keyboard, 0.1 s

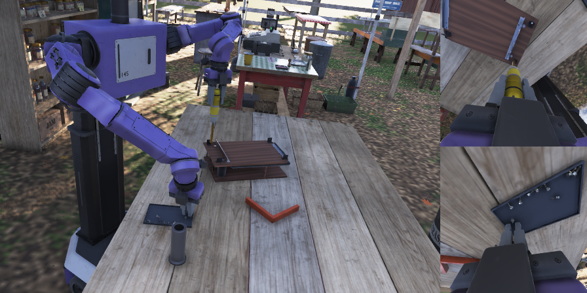R -35 661 854, 9 97 25, -95 0 32, 9. L 24 419 1232, 0 100 -1, -88 0 -47, 34. Base. Camera 685, 4 45 89, 100 -10 0

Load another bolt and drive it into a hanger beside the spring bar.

L> x33
